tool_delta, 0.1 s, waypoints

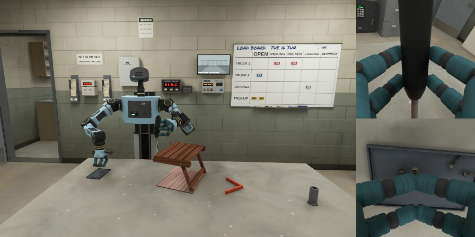R -516 584 1343, 0 100 0, -10 0 -100, 0, tips 19 -5 108, 19 5 108, -19 6 109, -19 -5 109. L -114 277 1159, -67 15 -72, -73 -30 61, 21, tips 19 19 130, 19 -18 130, -19 -19 130, -19 19 130. Base. Camera 625, 0 18 98, 100 0 0

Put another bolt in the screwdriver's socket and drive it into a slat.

R498485496500500523501t500504497i500494495m500493495r500506495 L487553527498492482486t500478491i499535479m499537478r499464479 B500499500
